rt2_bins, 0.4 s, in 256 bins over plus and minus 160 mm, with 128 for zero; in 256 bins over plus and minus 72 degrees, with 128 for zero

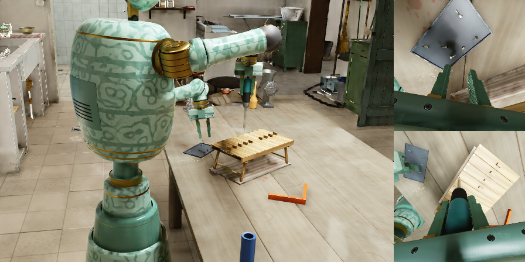R 509 -144 1065, 0 1 -100, 71 -71 0, 31. L 436 23 842, -7 -32 -95, 73 -66 17, 30. Base. Camera -816 -1275 1507, 64 69 -34, 74 -67 2

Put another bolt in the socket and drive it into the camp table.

0 128 128 128 128 128 128 255 126 134 124 146 115 60 186 128 128 128
